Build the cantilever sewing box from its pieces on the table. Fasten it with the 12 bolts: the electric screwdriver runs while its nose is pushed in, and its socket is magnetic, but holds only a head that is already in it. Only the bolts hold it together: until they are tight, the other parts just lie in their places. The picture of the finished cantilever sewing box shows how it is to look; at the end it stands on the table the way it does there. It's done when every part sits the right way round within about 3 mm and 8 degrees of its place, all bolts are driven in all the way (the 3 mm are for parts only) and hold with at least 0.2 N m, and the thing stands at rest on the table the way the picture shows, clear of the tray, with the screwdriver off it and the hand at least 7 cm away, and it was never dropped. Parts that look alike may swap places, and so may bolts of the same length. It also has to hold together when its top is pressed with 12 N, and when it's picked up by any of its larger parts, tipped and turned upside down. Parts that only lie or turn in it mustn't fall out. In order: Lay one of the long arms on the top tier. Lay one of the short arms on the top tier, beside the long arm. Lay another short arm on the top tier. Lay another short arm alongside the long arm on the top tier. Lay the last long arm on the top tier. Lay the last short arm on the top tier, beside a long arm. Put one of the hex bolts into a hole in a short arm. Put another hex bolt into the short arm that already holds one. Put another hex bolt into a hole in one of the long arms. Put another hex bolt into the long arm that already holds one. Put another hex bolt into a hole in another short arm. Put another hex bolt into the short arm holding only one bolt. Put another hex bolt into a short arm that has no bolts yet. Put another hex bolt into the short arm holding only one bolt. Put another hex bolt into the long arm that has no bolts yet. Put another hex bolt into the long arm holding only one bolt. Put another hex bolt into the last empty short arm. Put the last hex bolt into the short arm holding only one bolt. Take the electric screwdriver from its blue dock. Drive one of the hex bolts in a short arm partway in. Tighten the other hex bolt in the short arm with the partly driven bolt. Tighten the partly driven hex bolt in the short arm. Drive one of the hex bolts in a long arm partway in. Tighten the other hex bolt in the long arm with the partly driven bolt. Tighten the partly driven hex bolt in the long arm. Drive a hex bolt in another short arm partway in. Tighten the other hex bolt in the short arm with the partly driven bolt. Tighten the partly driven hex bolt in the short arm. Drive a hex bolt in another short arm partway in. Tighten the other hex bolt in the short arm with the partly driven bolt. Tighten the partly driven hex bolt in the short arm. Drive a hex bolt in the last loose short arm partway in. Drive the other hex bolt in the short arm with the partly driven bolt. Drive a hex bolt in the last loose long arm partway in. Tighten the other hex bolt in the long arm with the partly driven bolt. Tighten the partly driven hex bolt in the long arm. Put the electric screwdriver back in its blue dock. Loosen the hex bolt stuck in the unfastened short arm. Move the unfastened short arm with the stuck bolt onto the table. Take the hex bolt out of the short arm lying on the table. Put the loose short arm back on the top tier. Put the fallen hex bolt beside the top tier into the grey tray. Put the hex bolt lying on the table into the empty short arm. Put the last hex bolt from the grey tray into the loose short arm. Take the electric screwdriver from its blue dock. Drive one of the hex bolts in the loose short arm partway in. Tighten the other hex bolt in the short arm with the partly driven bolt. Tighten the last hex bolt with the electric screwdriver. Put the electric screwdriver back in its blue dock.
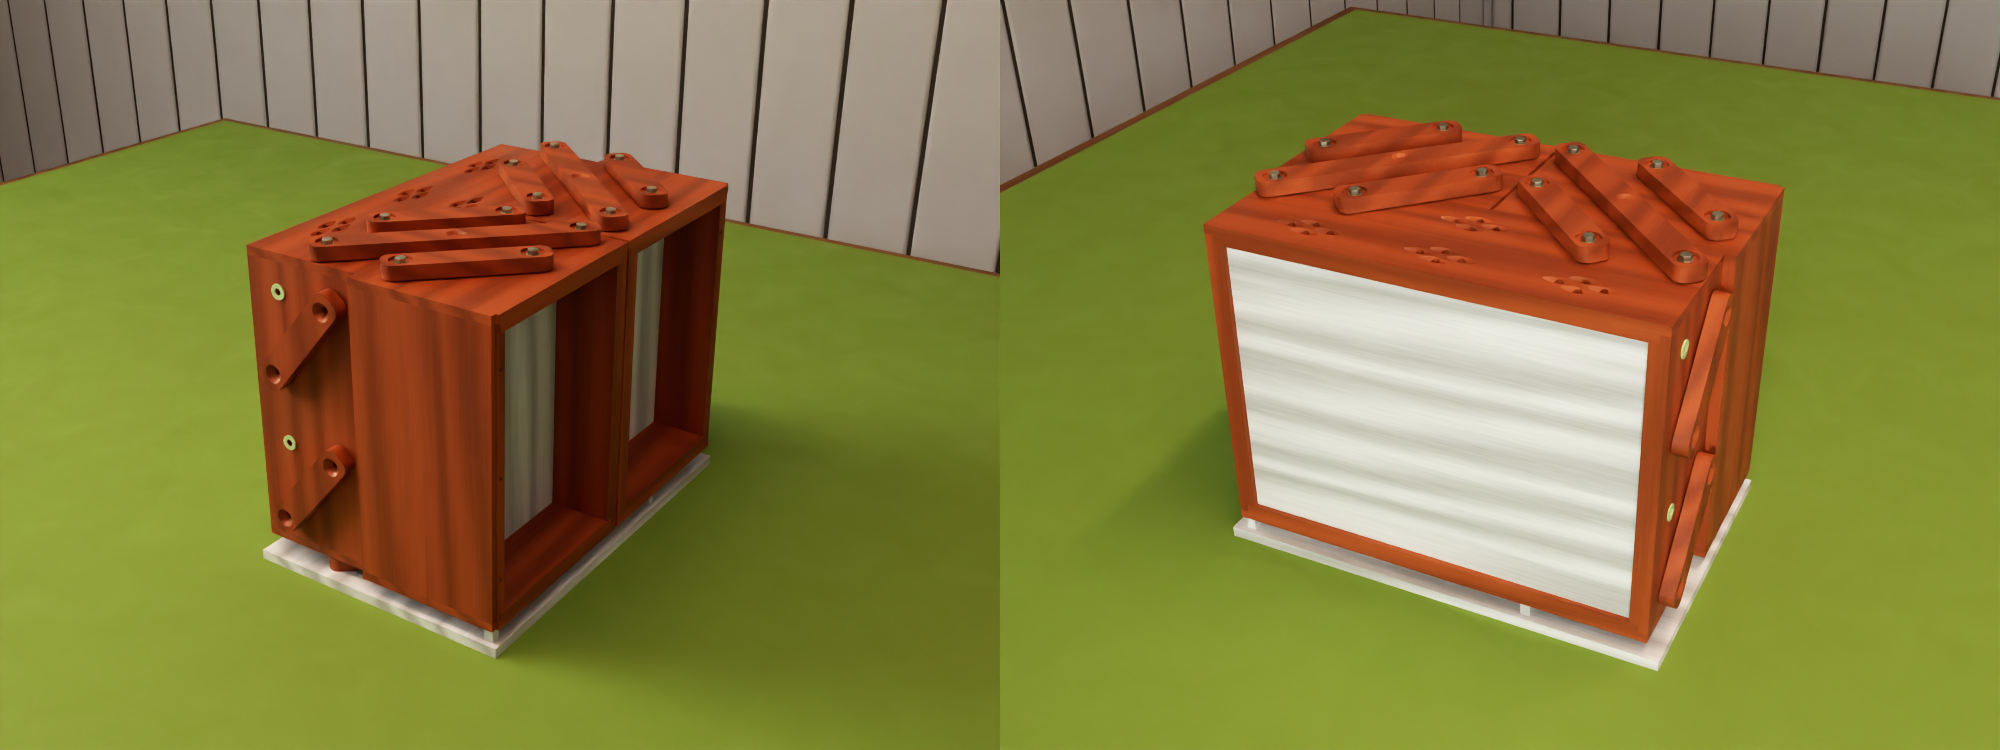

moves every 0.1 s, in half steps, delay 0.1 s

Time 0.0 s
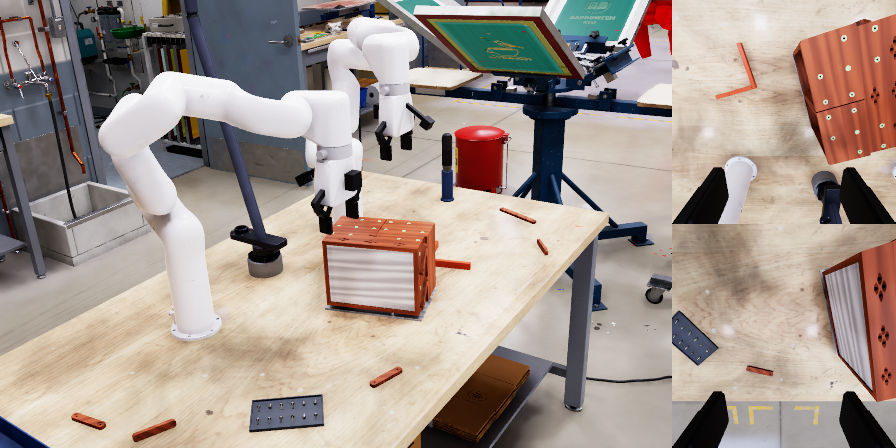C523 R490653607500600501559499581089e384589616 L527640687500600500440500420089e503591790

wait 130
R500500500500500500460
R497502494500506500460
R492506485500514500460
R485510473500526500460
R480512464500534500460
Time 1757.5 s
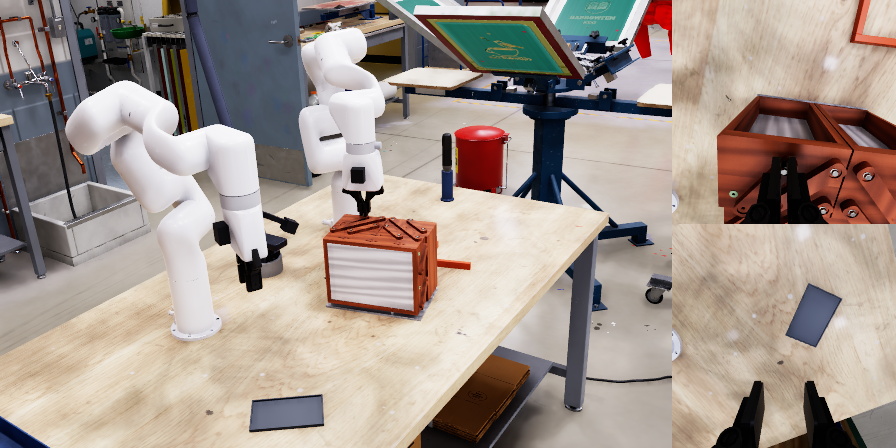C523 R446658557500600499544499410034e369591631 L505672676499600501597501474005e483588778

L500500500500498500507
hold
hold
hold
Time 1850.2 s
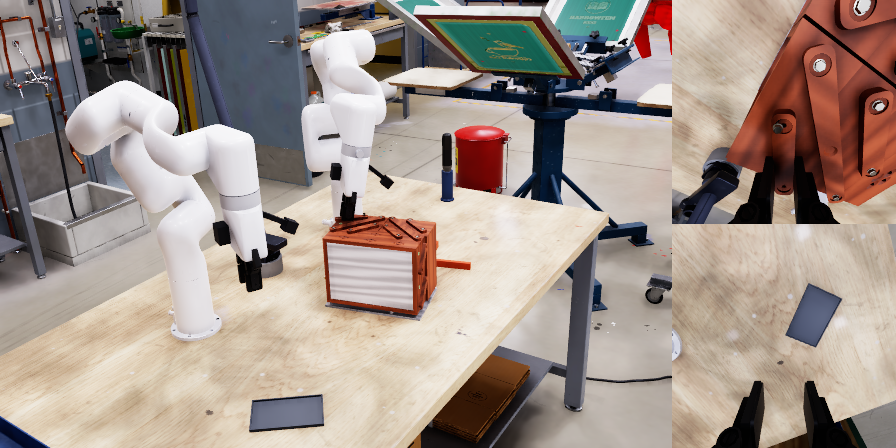C523 R446658557500600499544499410034e369591631 L493673674481598498516501401016e490588778

hold
hold
hold
hold
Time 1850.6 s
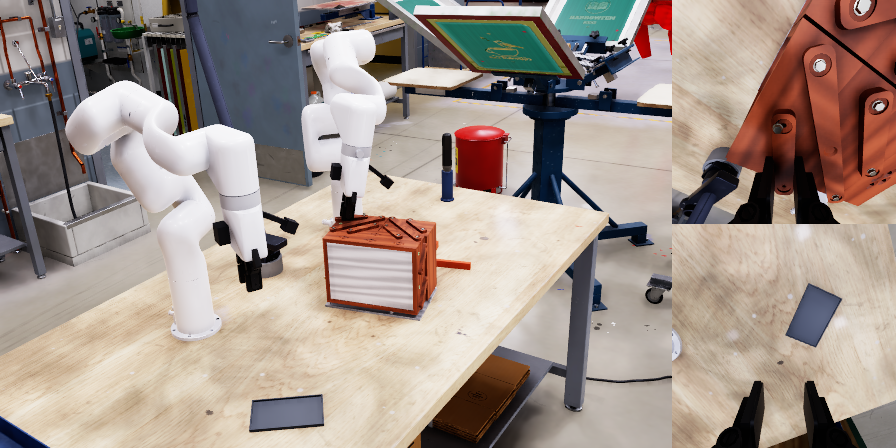C523 R446658557500600499544499410034e369591631 L493673673481598498516501401016e490588778

hold
hold
hold
hold
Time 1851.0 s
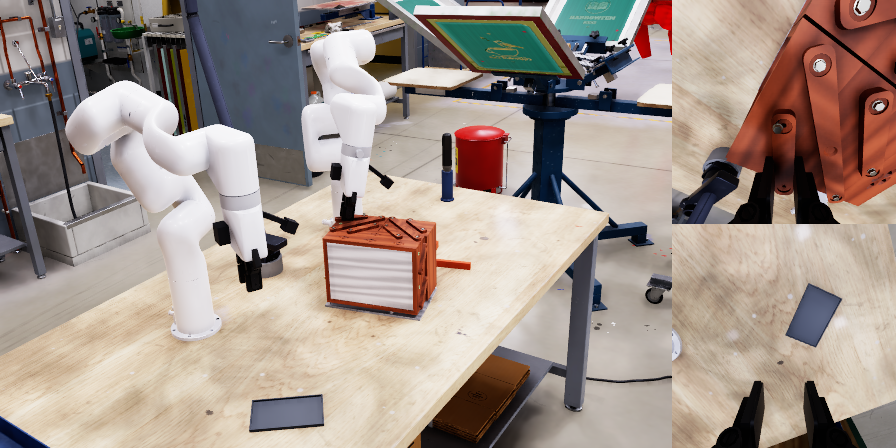C523 R446658557500600499544499410034e369591631 L493673673481598498516501401016e490588778

hold
hold
hold
hold
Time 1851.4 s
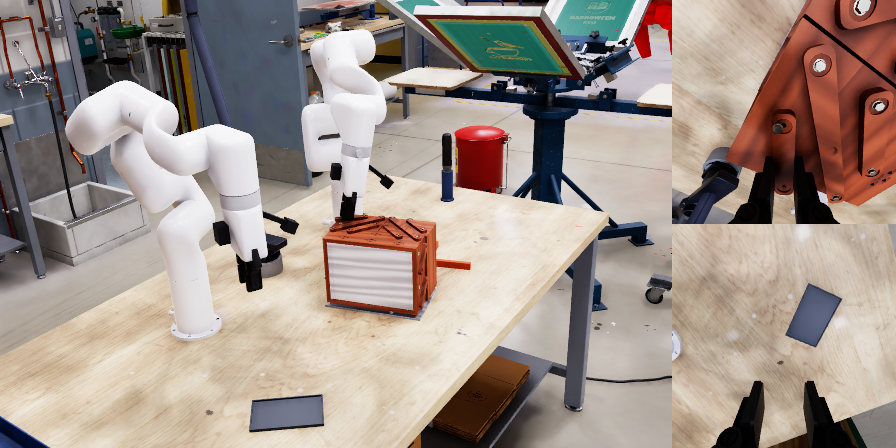C523 R446658557500600499544499410034e369591631 L493673673481598498516501401016e490588778

hold
hold
hold
hold
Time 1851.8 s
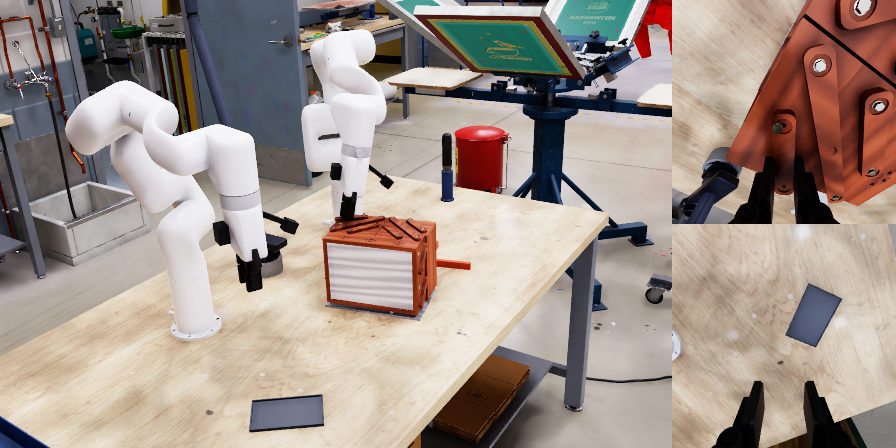C523 R446658557500600499544499410034e369591631 L493673673481598498516501401016e490588778

L502498500
hold
hold
hold
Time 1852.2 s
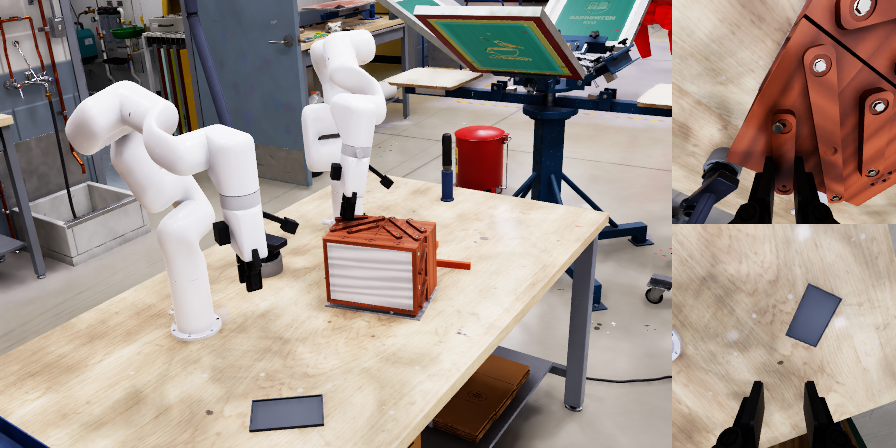C523 R446658557500600499544499410034e369591631 L493673674481598498515501401016e490588778

L502496498
hold
hold
hold
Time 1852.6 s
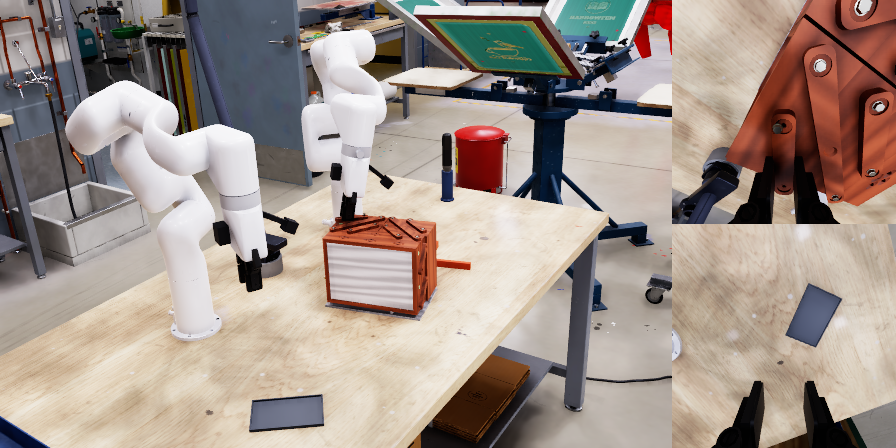C523 R446658557500600499544499410034e369591631 L494673674481598498516501401016e490588778

hold
hold
hold
hold
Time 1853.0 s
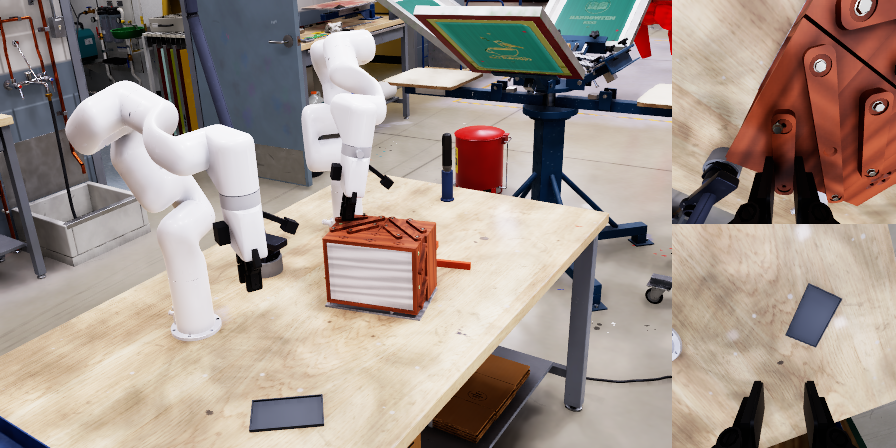C523 R446658557500600499544499410034e369591631 L494673674481598498516501401016e490588778

hold
hold
hold
hold
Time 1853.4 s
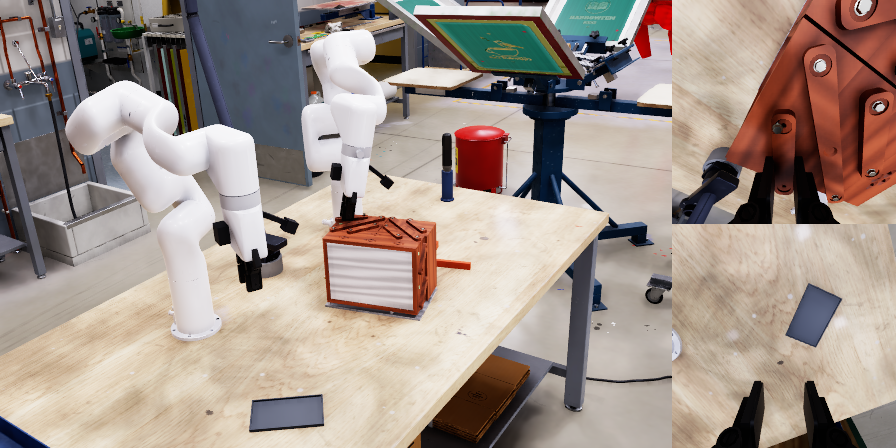C523 R446658557500600499544499410034e369591631 L494673674481598498516501401016e490588778

hold
hold
hold
L502498498
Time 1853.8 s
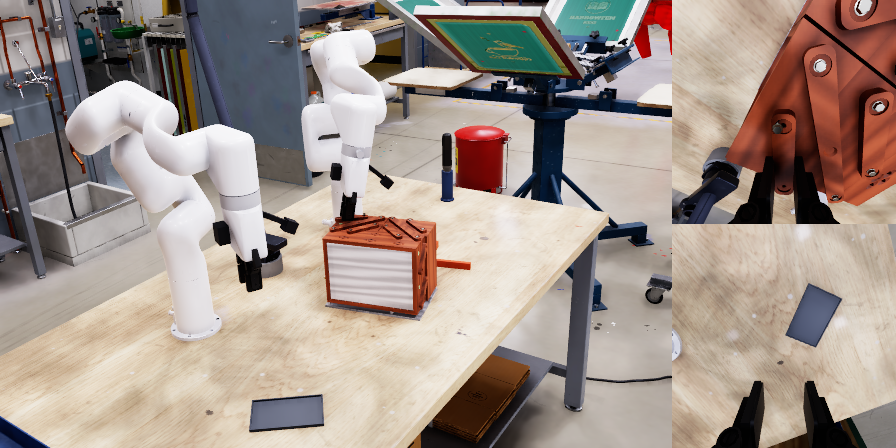C523 R446658557500600499544499410034e369591631 L494673674480598498516501401016e490588778

hold
hold
hold
hold
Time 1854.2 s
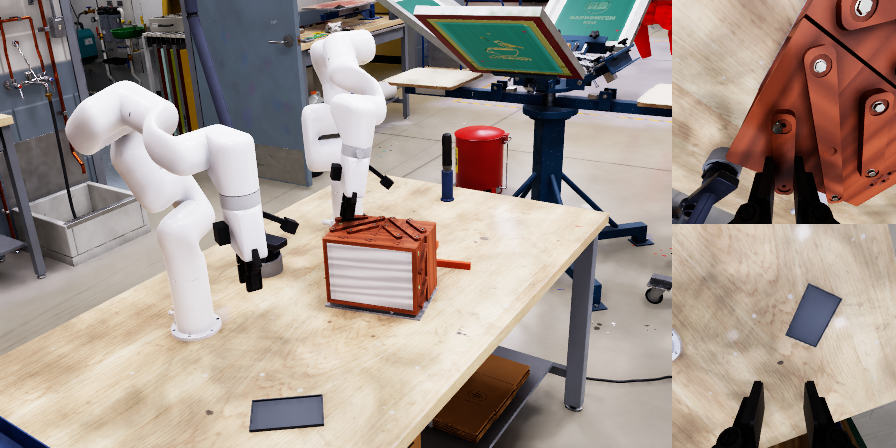C523 R446658557500600499544499410034e369591631 L494673674481598498516501401016e490588778

hold
hold
hold
hold
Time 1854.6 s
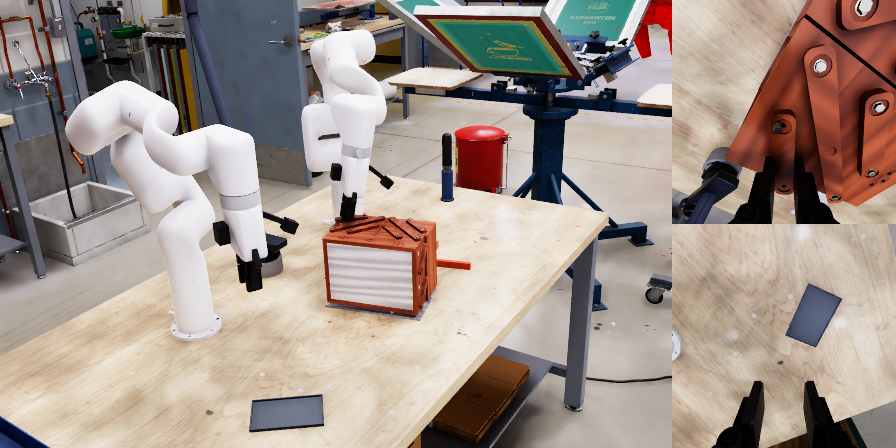C523 R446658557500600499544499410034e369591631 L494673674481598498516501401016e490588778

hold
hold
hold
hold
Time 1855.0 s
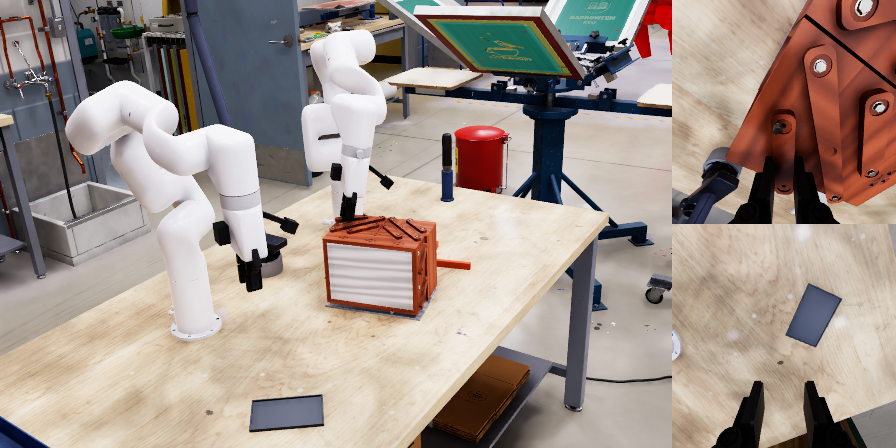C523 R446658557500600499544499410034e369591631 L494673674481598498516501401016e490588778

hold
hold
hold
hold
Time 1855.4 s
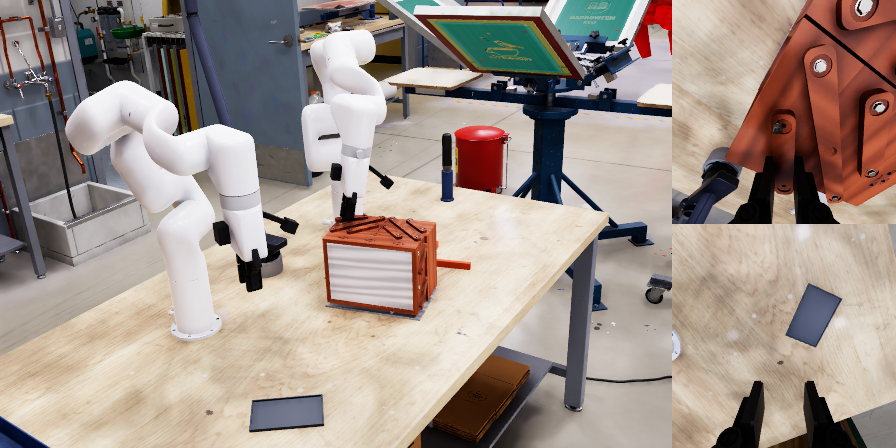C523 R446658557500600499544499410034e369591631 L494673674481598498516501401016e490588778

hold
hold
hold
hold
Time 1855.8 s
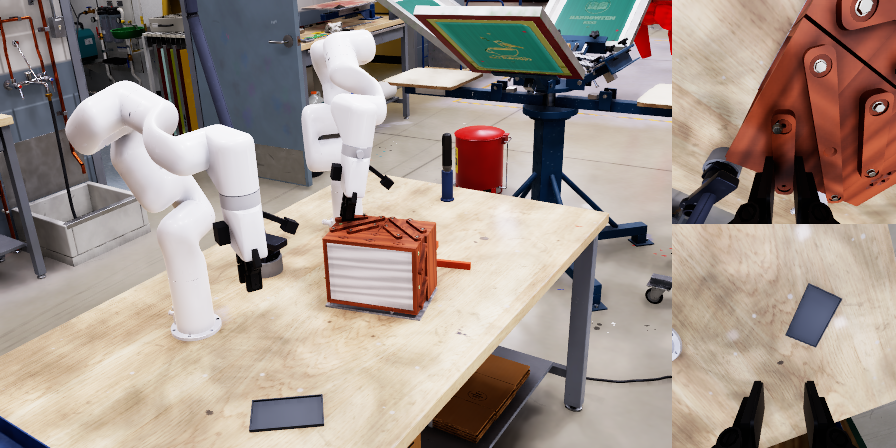C523 R446658557500600499544499410034e369591631 L494673674480598498516501401016e490588778

hold
hold
hold
hold
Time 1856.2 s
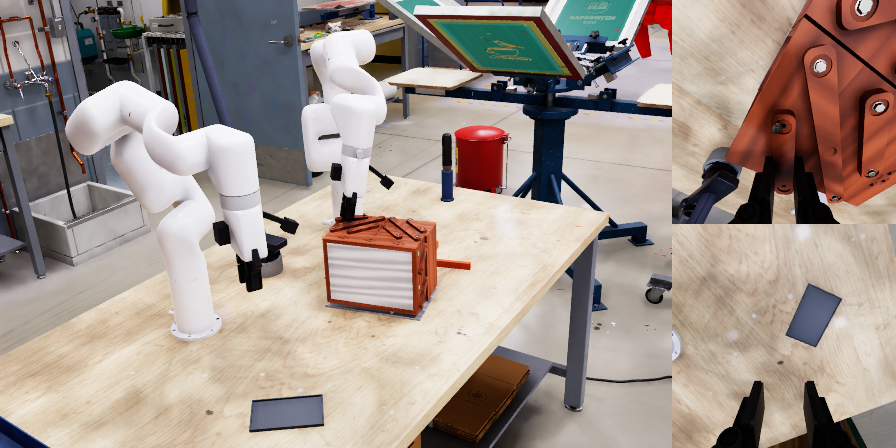C523 R446658557500600499544499410034e369591631 L494673674480598498516501401016e490588778

hold
hold
hold
hold
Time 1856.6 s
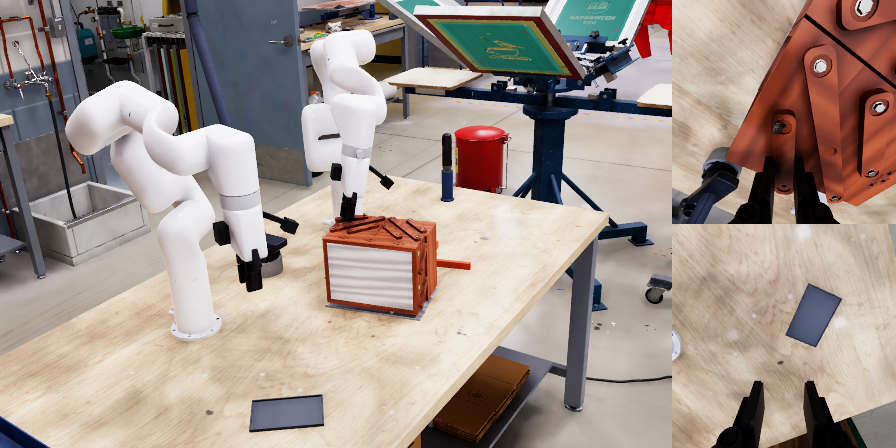C523 R446658557500600499544499410034e369591631 L494673674481598498516501401016e490588778

hold
hold
hold
hold
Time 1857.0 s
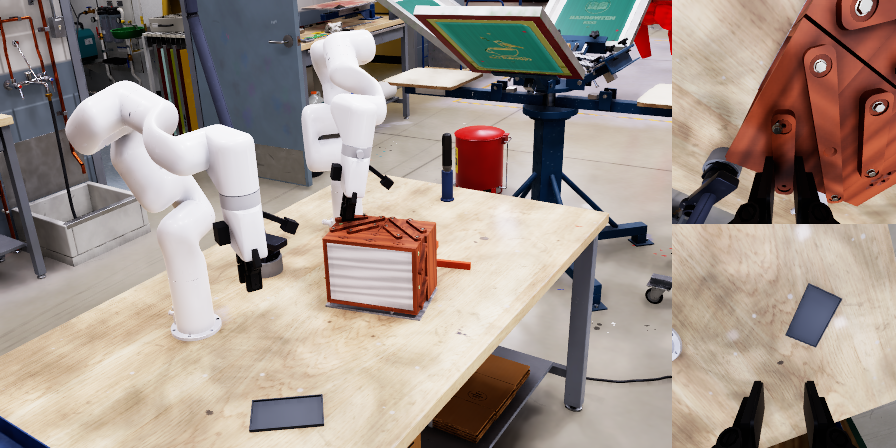C523 R446658557500600499544499410034e369591631 L494673674481598498516501401016e490588778

hold
hold
hold
hold
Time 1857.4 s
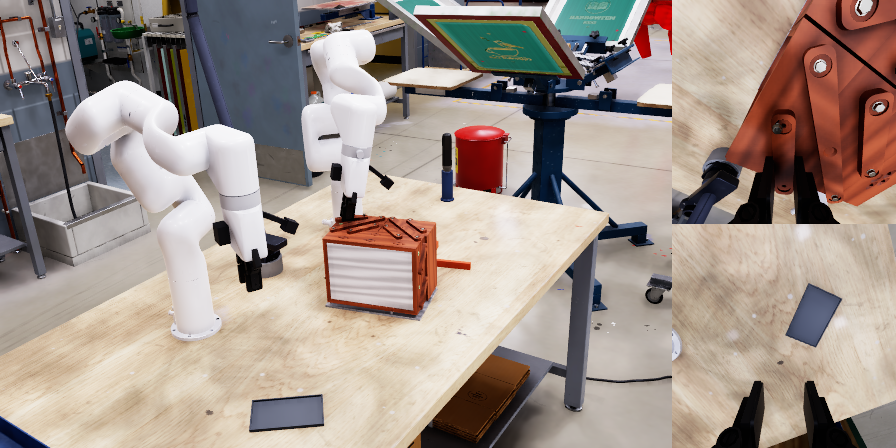C523 R446658557500600499544499410034e369591631 L494673674481598498516501401016e490588778

hold
hold
hold
hold
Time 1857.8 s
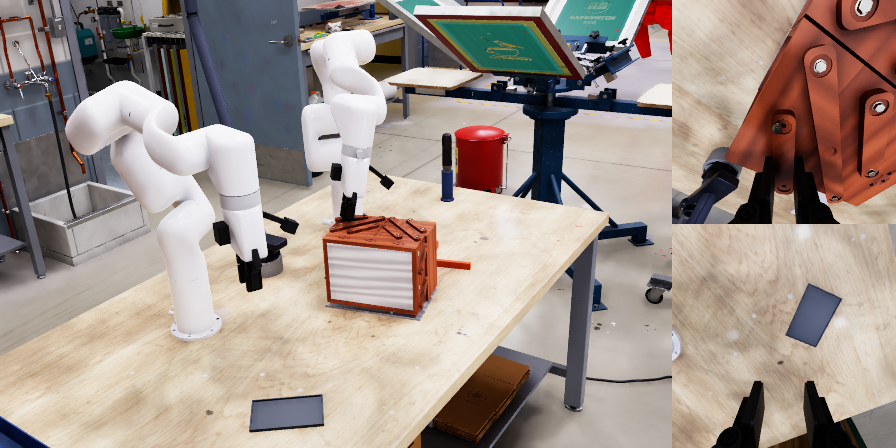C523 R446658557500600499544499410034e369591631 L494673674481598498516501401016e490588778

hold
hold
hold
hold
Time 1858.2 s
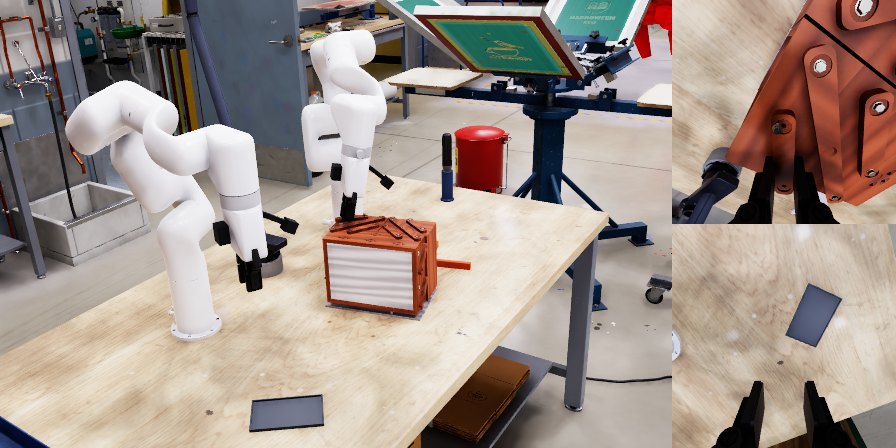C523 R446658557500600499544499410034e369591631 L494673674481598498516501401016e490588778

hold
hold
hold
hold
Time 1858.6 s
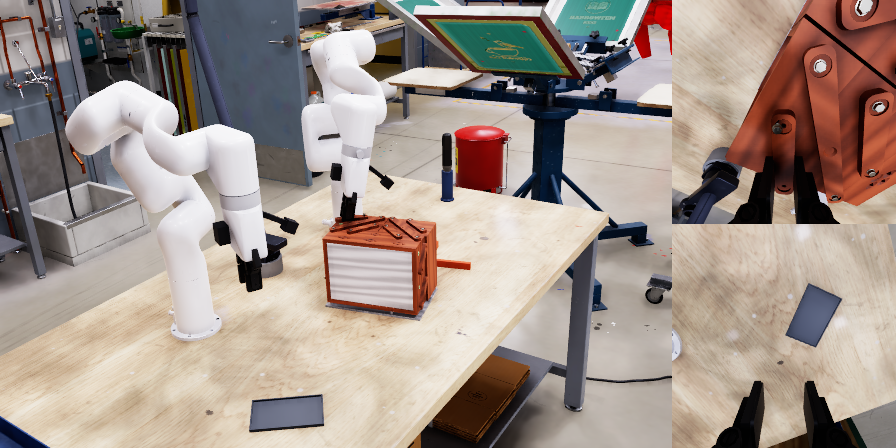C523 R446658557500600499544499410034e369591631 L494673674480598498516501401016e490588778

hold
hold
hold
hold
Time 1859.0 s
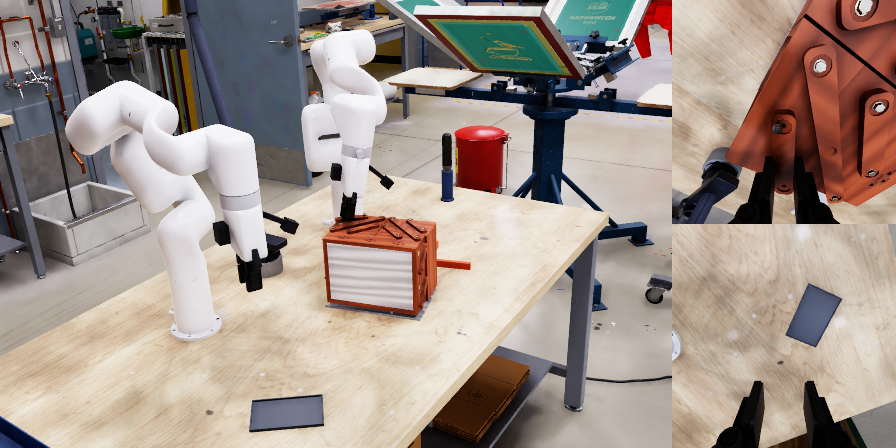C523 R446658557500600499544499410034e369591631 L494673674481598498516501401016e490588778

hold
hold
hold
hold
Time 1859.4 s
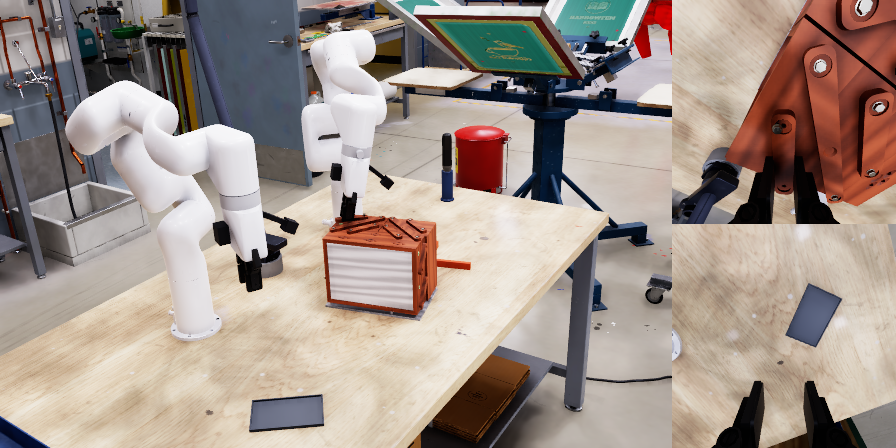C523 R446658557500600499544499410034e369591631 L494673674481598498516501401016e490588778

hold
hold
hold
hold
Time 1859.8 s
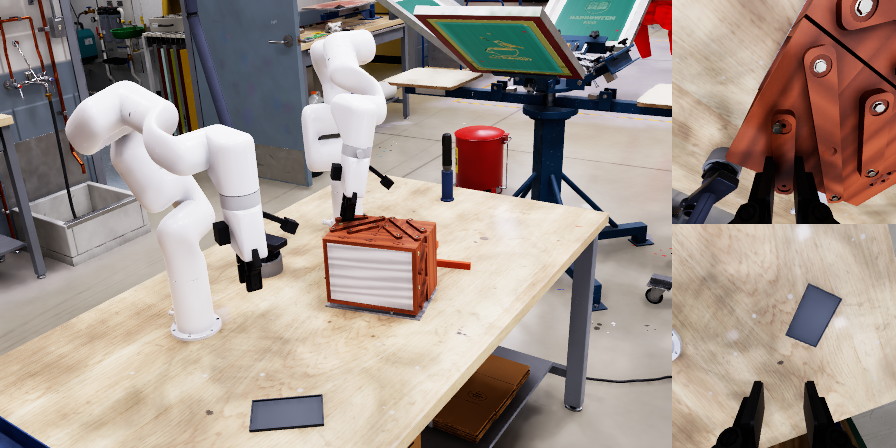C523 R446658557500600499544499410034e369591631 L494673674480598498516501401016e490588778

hold
L500498500
L500498502
hold
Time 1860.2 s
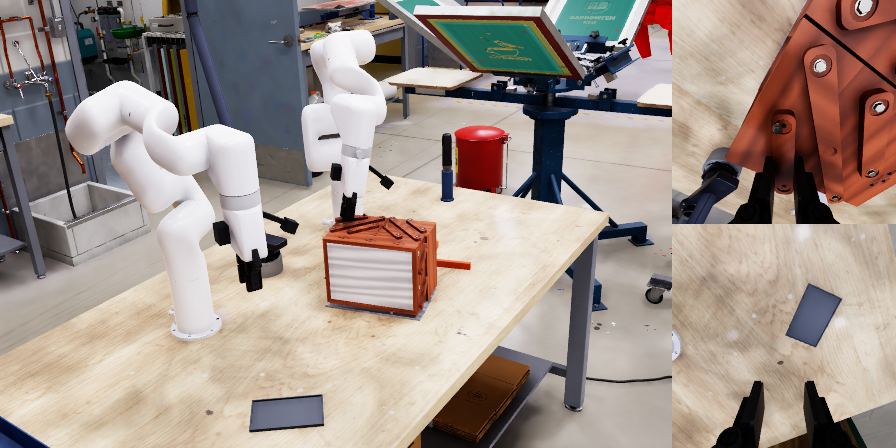C523 R446658557500600499544499410034e369591631 L494673674481598498515501401016e490588778

hold
hold
hold
hold
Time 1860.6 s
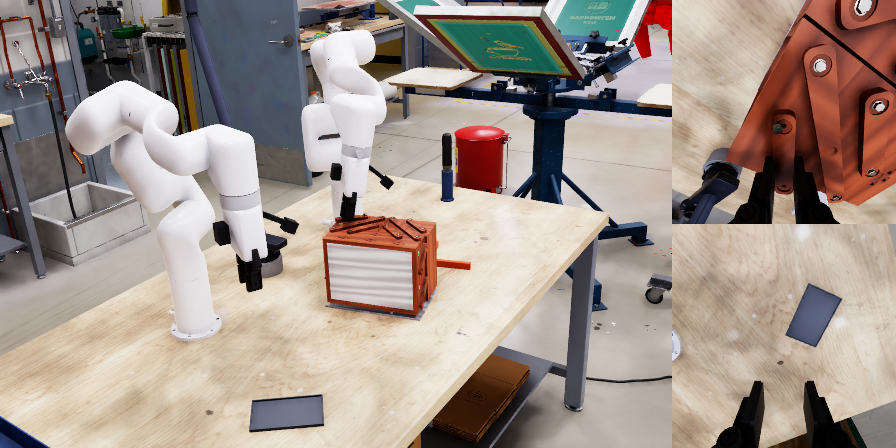C523 R446658557500600499544499410034e369591631 L494673674481598497515500401016e490588779

hold
hold
hold
hold
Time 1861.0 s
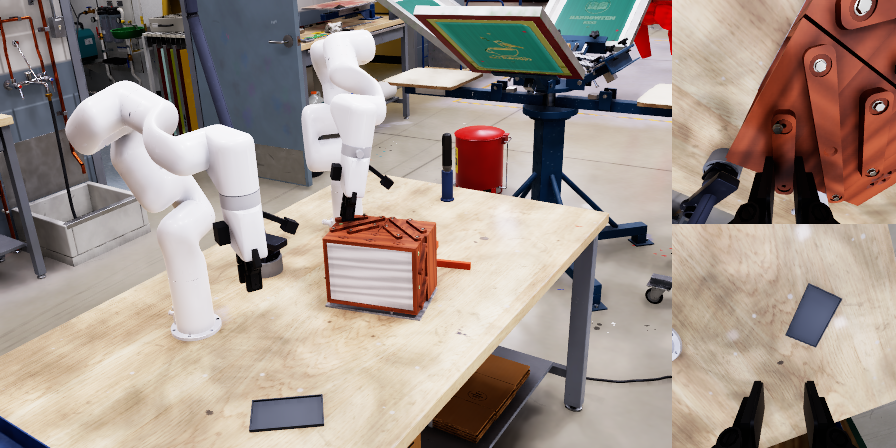C523 R446658557500600499544499410034e369591631 L494673674481598497515500401016e490588779

hold
hold
L500498500500500500514
L500498500500500500508
hold
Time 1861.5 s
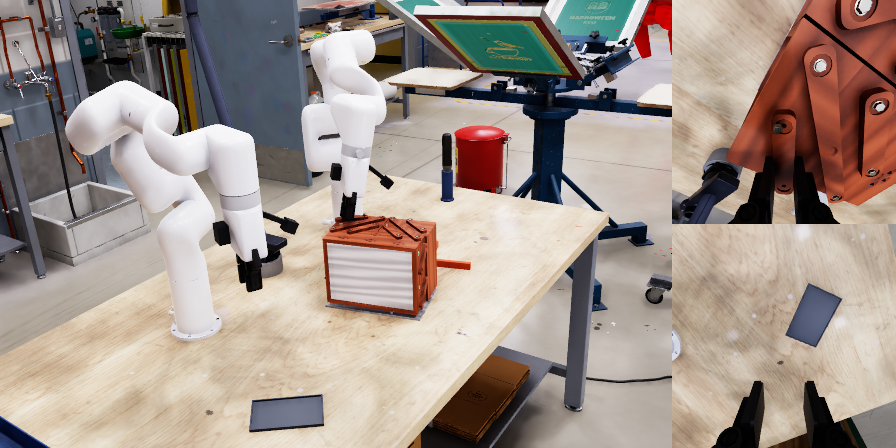C523 R446658557500600499544499410034e369591631 L494673674481598497515500401016e490588779

hold
hold
hold
hold
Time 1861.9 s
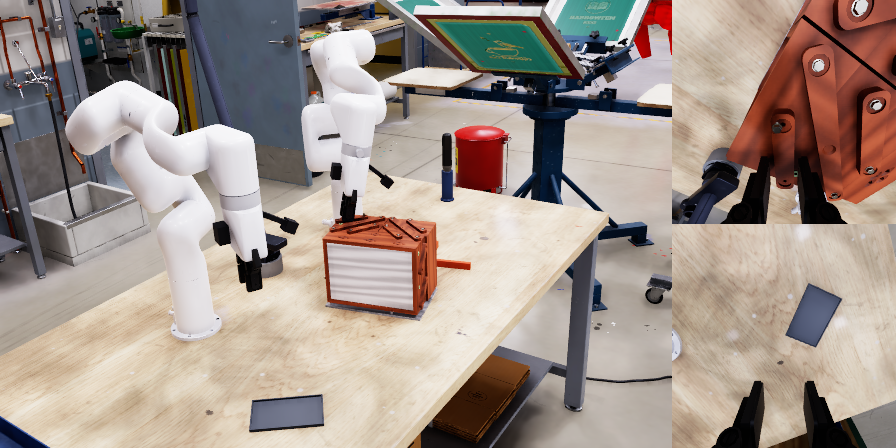C523 R446658557500600499544499410034e369591631 L494673674481598497515500401024e490588779

hold
hold
hold
hold
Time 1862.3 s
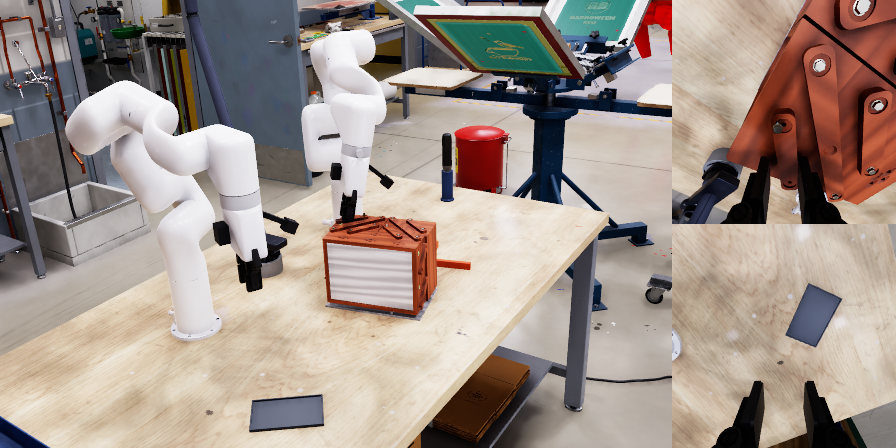C523 R446658557500600499544499410034e369591631 L494673674481598497515500401024e490588779

hold
hold
L500498500
L500492500
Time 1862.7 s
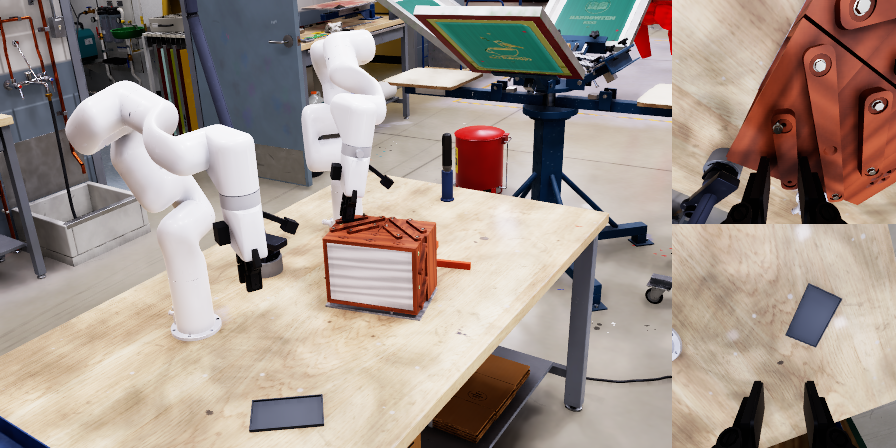C523 R446658557500600499544499410034e369591631 L494673674481598498515500401024e490588779

L500486500
L500482500
L502484500500496500526
L502488502500486498500
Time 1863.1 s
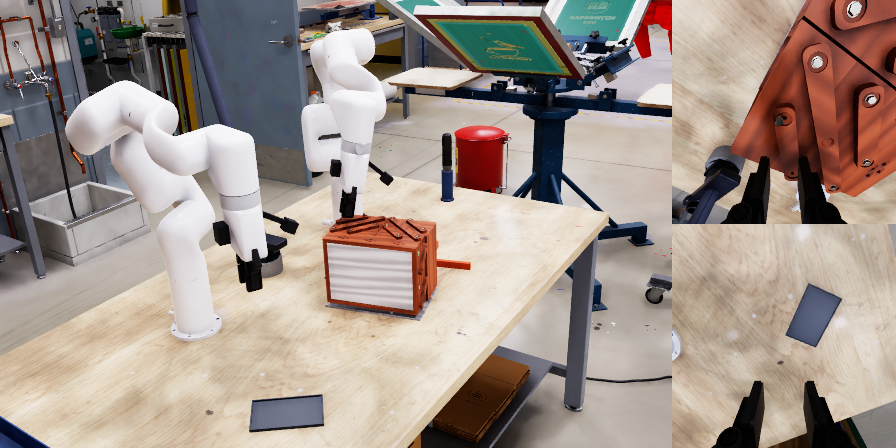C523 R446658557500600499544499410034e369591631 L494670674481598497515500401024e490588779

L502492504502472498500
L503494506502464496500
L505498506502460496500
L505498506502460496500
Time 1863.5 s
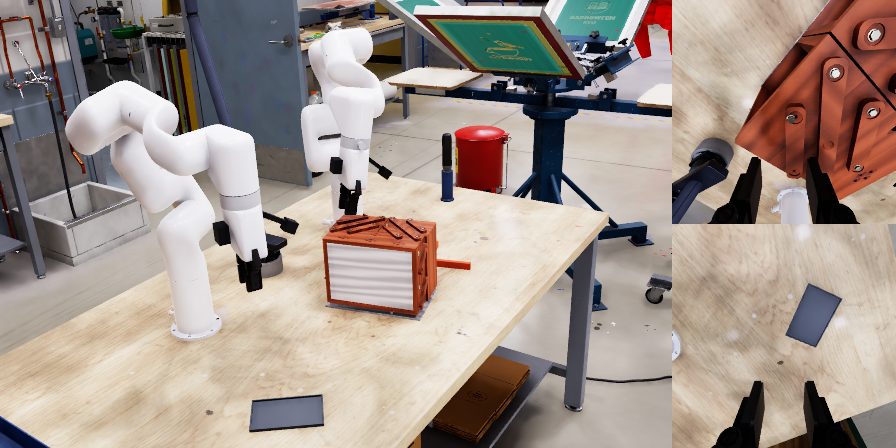C523 R446658557500600499544499410034e369591631 L494669675484599495535501406043e488588782

L505500506504460496500
L505498506504458496500
L505500506504460496500
L507498507502460496500
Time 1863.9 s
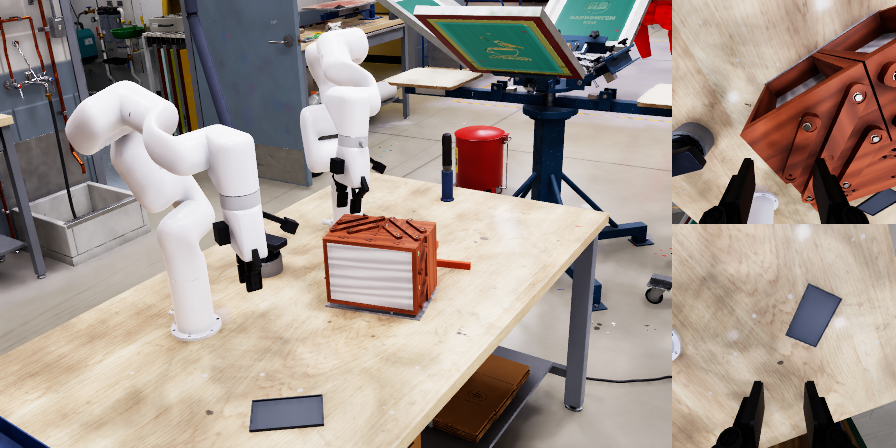C523 R446658557500600499544499410034e369591631 L495669676488599493560501420050e486589784

L505498506504460496500
L505498506504460496500
L505500506504460496500
L505498508504460496500
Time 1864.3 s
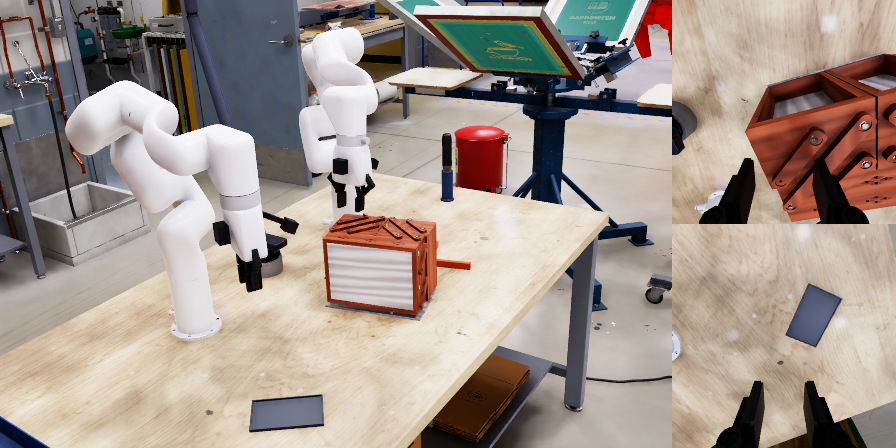C523 R446658557500600499544499410034e369591631 L497668677494600492581501441050e483590786

L505500508506460497500
L503498506504460498500
L505498506504458498500
L503500508506460499500
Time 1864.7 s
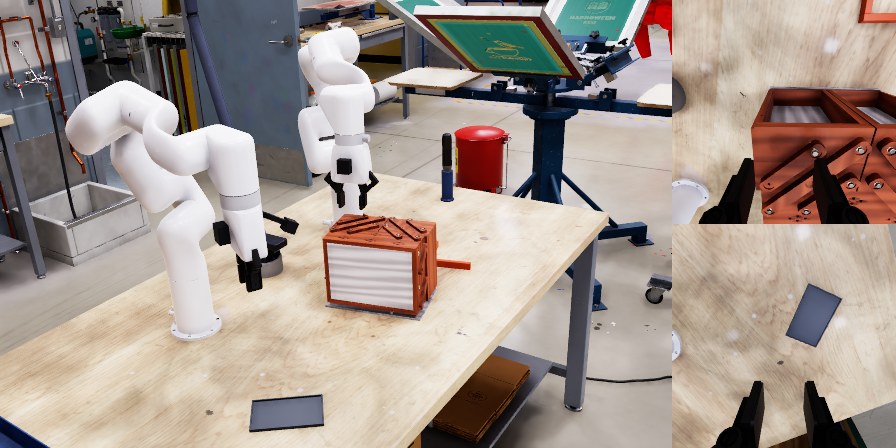C523 R446658557500600499544499410034e369591631 L497668678497600494594500467050e480591786

L505500508506460499500
L503498506504460500500
L505498506504460500500
L505498506506462499500
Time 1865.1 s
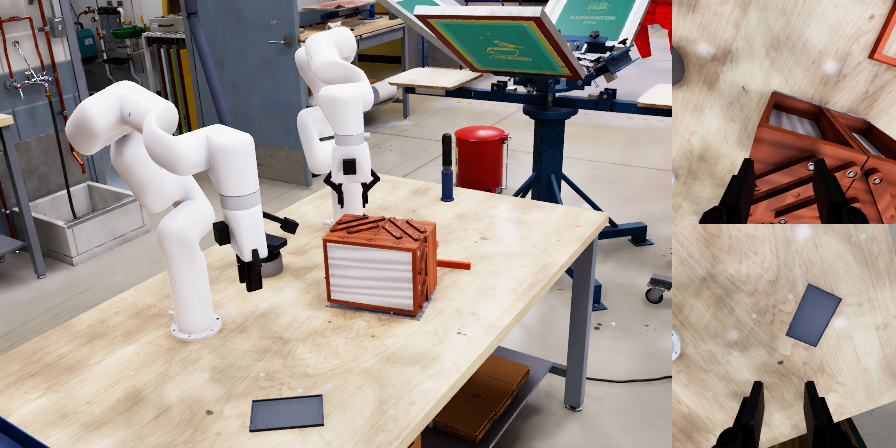C523 R446658557500600499544499410034e369591631 L498668680499600497600501495050e478591786

L505498506506466499500
L500498504502480500500
L500500502
hold
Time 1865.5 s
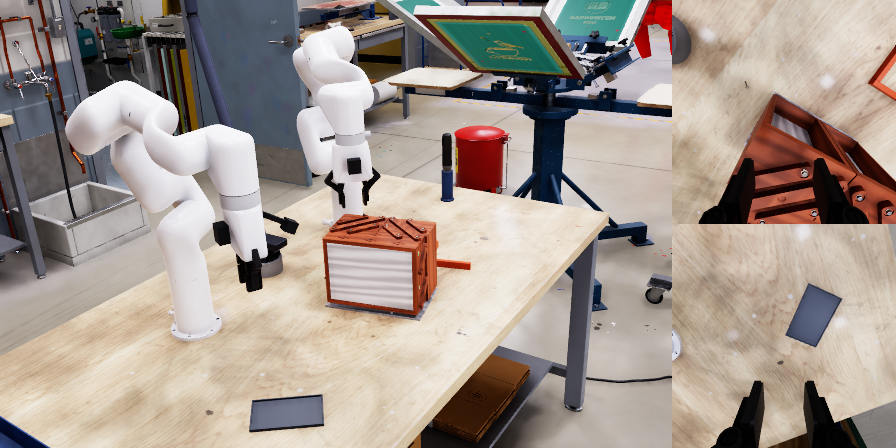C523 R446658557500600499544499410034e369591631 L499668681500600500599501515050e476591785

hold
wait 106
L500500500500500500466
L502500500500508500500
L504502498502520500500
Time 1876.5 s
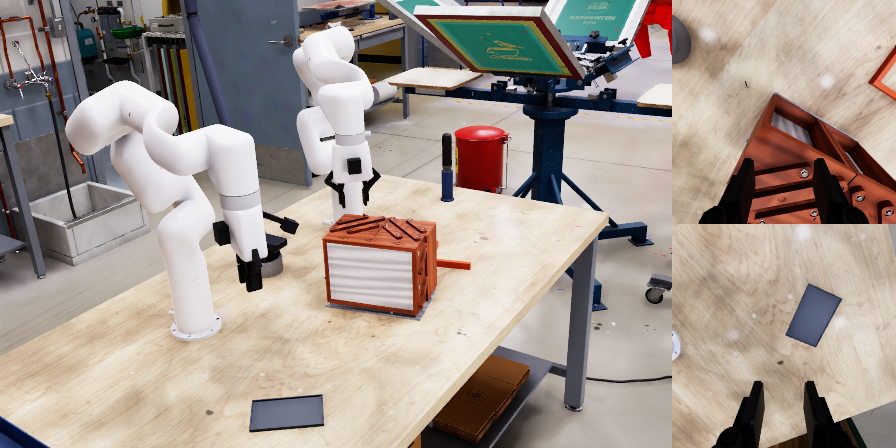C523 R446658557500600499544499410034e369591631 L499668681499600500599501514049e476591785

L506504495502530500500
L506504495500536500500
L506502495498538500500
L506502497500538500500
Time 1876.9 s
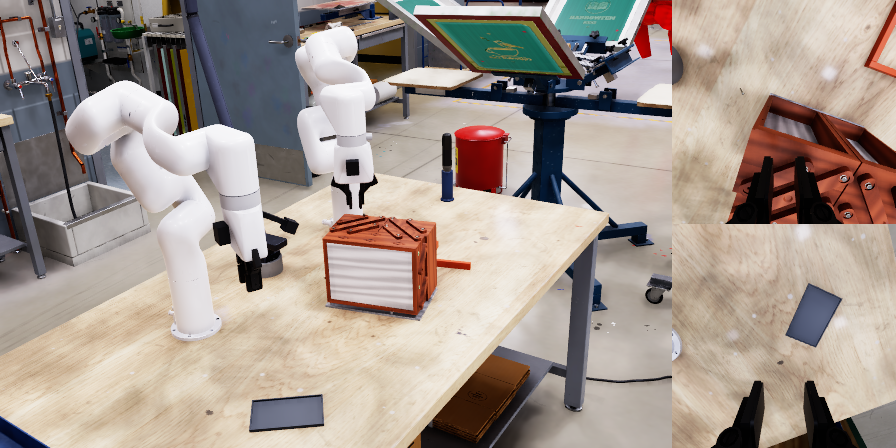C523 R446658557500600499544499410034e369591631 L500668680500600500600500492016e478590784

L506504497500538500500
L506502495500538500500
L506504495500538500500
L505504493500538500500
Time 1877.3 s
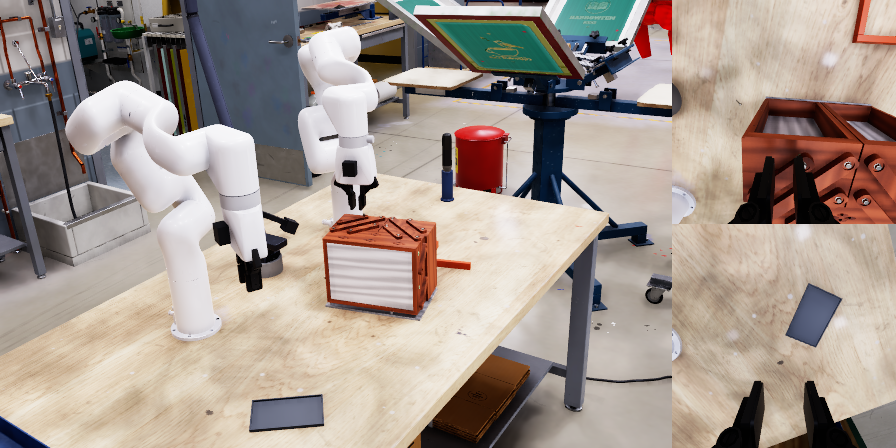C523 R446658557500600499544499410034e369591631 L501669679499600500594501465016e480590783

L506504495500538500500
L506504495500538500500
L506502495500538500500
L506502495500538500500
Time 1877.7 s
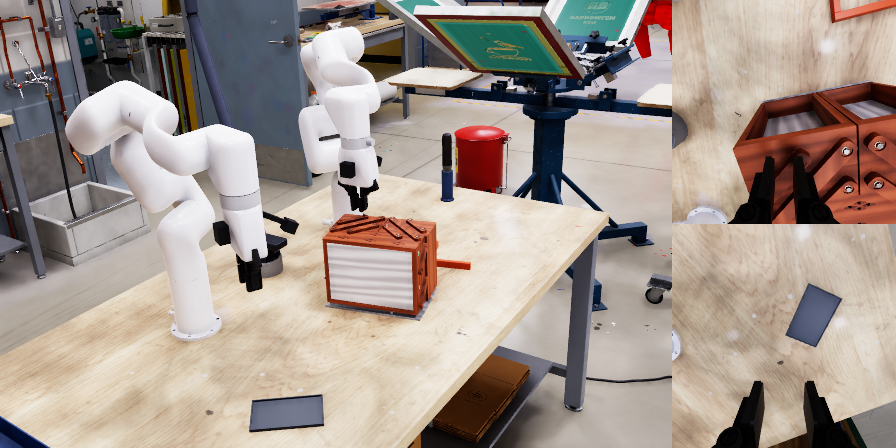C523 R446658557500600499544499410034e369591631 L502670678499600500581501442016e482589782

L506502495500538500500
L506504495500536500500
L506504495500538500500
L508502495500538500500
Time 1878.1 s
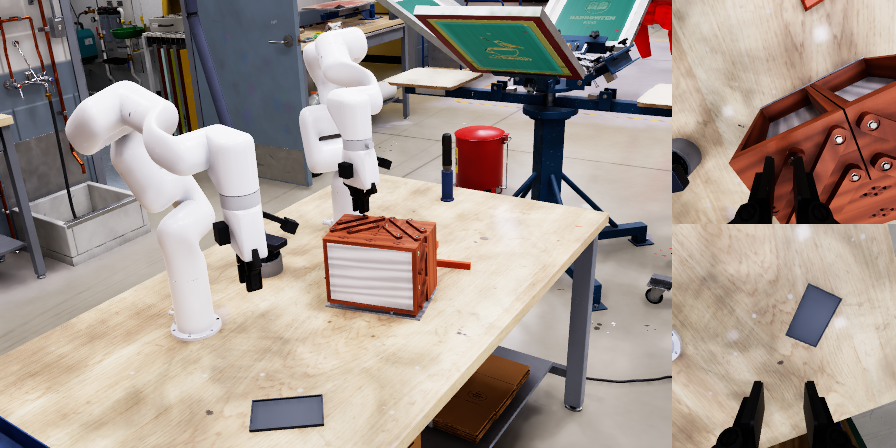C523 R446658557500600499544499410034e369591631 L503670677500600500563501422016e484589781

L508502495500536500500
L504502496500532500500
L502502498500522500500
hold
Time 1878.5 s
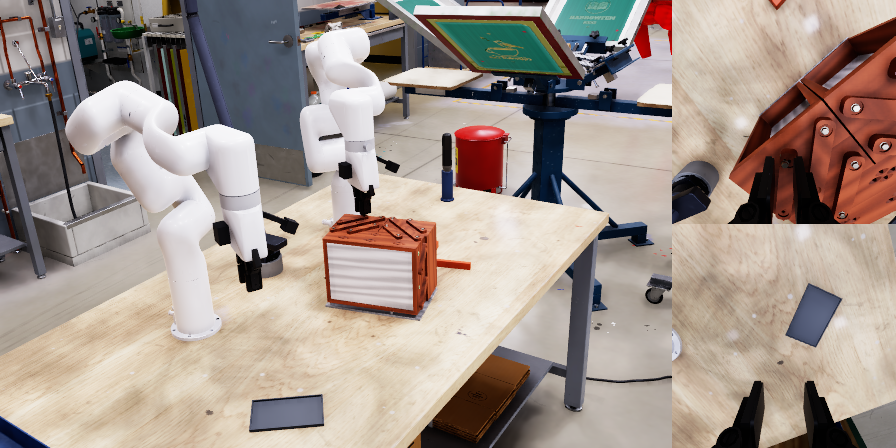C523 R446658557500600499544499410034e369591631 L504671676500600501542501409016e486588780

hold
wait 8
L500502500
L502506500
L502510502
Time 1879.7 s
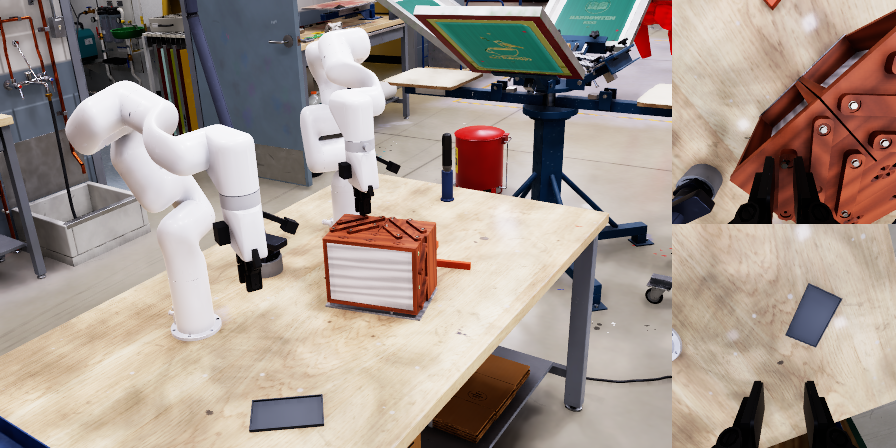C523 R446658557500600499544499410034e369591631 L504671676500600500540501408016e486588780

L502510502
L500508500
hold
hold
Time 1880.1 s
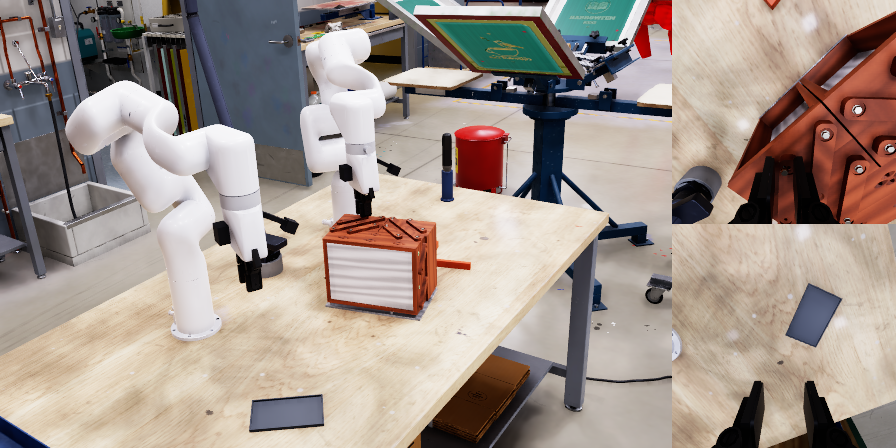C523 R446658557500600499544499410034e369591631 L504673677500600500540501408016e486588780

L500502500
hold
hold
hold
